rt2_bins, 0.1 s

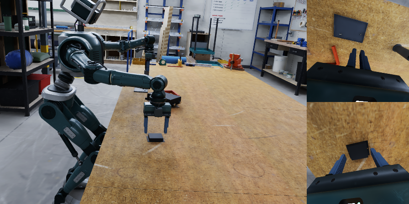R 485 -596 42, 0 1 -100, 99 12 0, 74. L 440 270 142, 0 0 -100, 0 100 0, 12. Base. Camera 431 -1693 511, 3 95 -30, 100 -1 6

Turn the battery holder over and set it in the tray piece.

0 128 128 128 128 128 128 83 128 128 128 128 128 128 228 128 128 128
